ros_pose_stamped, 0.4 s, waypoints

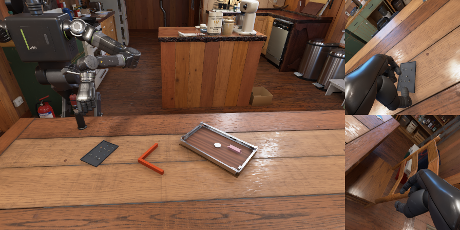R 466 -340 173, 1 0 -100, 100 -1 1, 10, tips 15 29 124, 15 65 125, 6 43 74, -10 40 66, -21 39 60. L 475 328 163, 0 0 -100, -100 1 0, 19, tips 17 -23 106, 17 -71 107, 6 -44 74, -10 -40 66, -21 -39 60. Base. Camera 1282 672 658, -84 5 -54, 6 100 0
right_pose: {position: {x: 0.4662, y: -0.3404, z: 0.1726}, orientation: {x: 0.712, y: 0.702, z: 0.002, w: 0.002}}
right_gripper: {position: 0.0096}
right_thumb: {thumb_x: 0.0149, thumb_y: 0.0293, thumb_z: 0.1241}
right_index: {index_x: 0.0151, index_y: 0.0646, index_z: 0.1252}
right_middle: {middle_x: 0.0063, middle_y: 0.0432, middle_z: 0.0740}
right_ring: {ring_x: -0.0100, ring_y: 0.0401, ring_z: 0.0659}
right_little: {little_x: -0.0213, little_y: 0.0391, little_z: 0.0596}
left_pose: {position: {x: 0.4747, y: 0.3282, z: 0.1627}, orientation: {x: -0.703, y: 0.711, z: 0.000, w: 0.000}}
left_gripper: {position: 0.0189}
left_thumb: {thumb_x: 0.0171, thumb_y: -0.0233, thumb_z: 0.1063}
left_index: {index_x: 0.0168, index_y: -0.0709, index_z: 0.1074}
left_middle: {middle_x: 0.0060, middle_y: -0.0435, middle_z: 0.0743}
left_ring: {ring_x: -0.0099, ring_y: -0.0403, ring_z: 0.0658}
left_little: {little_x: -0.0214, little_y: -0.0392, little_z: 0.0596}
base: {forward: 0.0000, left: 0.0000, turn_left: 0.000}

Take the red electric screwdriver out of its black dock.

right_pose: {position: {x: 0.4665, y: -0.3404, z: 0.1726}, orientation: {x: 0.711, y: 0.704, z: 0.003, w: 0.002}}
right_gripper: {position: 0.0095}
right_thumb: {thumb_x: 0.0148, thumb_y: 0.0295, thumb_z: 0.1241}
right_index: {index_x: 0.0157, index_y: 0.0636, index_z: 0.1252}
right_middle: {middle_x: 0.0063, middle_y: 0.0433, middle_z: 0.0742}
right_ring: {ring_x: -0.0100, ring_y: 0.0401, ring_z: 0.0660}
right_little: {little_x: -0.0213, little_y: 0.0391, little_z: 0.0597}
left_pose: {position: {x: 0.4748, y: 0.3277, z: 0.1628}, orientation: {x: -0.704, y: 0.711, z: 0.000, w: 0.000}}
left_gripper: {position: 0.0682}
left_thumb: {thumb_x: 0.0153, thumb_y: 0.0051, thumb_z: 0.1245}
left_index: {index_x: 0.0225, index_y: -0.1032, index_z: 0.1251}
left_middle: {middle_x: 0.0050, middle_y: -0.0864, middle_z: 0.1242}
left_ring: {ring_x: -0.0100, ring_y: -0.0406, ring_z: 0.0647}
left_little: {little_x: -0.0214, little_y: -0.0392, little_z: 0.0586}
base: {forward: 0.0000, left: -0.0001, turn_left: 0.000}
